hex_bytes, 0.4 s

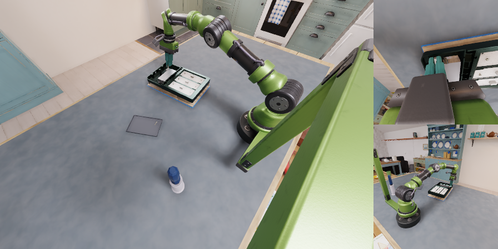R -105 467 744, -9 99 -7, 83 4 -55, 6. Camera 533, 0 84 55, 100 0 0

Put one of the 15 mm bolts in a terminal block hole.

80680F856800800800FF4
